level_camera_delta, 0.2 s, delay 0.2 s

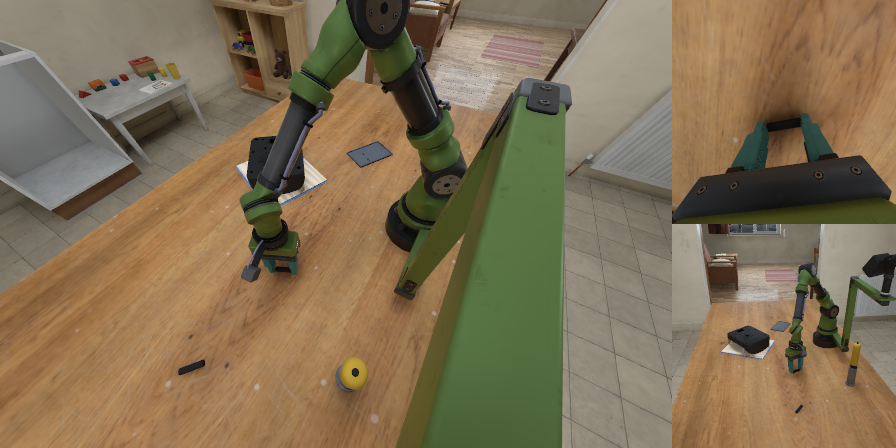R -131 515 242, -1 100 -5, -100 0 9, 46. Camera 537, 0 81 59, 100 0 0

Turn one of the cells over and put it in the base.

R499497500500500500492
